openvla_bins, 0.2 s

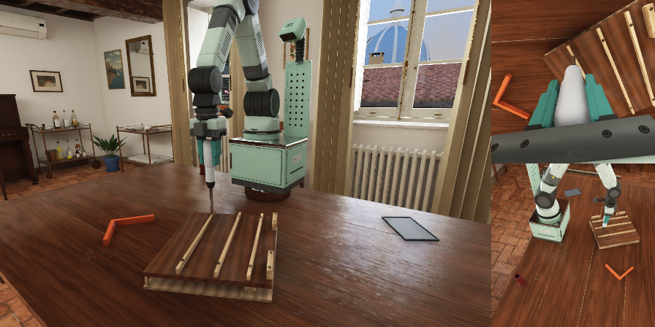R -105 -9 777, 2 96 26, 89 10 -45, 34. Camera 406, -1 -97 -24

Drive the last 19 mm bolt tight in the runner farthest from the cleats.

128 128 128 128 128 128 0
